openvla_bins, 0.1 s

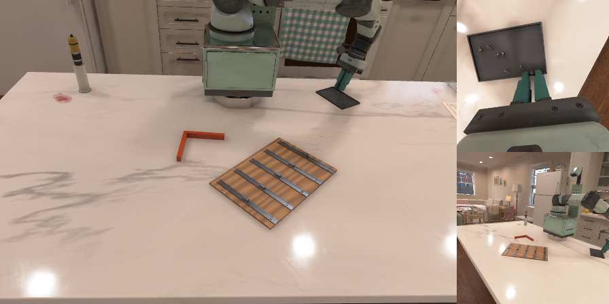R 454 -267 1373, -33 84 43, -54 -54 65, 13. Camera 649, 4 -78 -62

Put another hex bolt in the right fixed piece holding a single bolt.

127 128 127 133 125 118 35
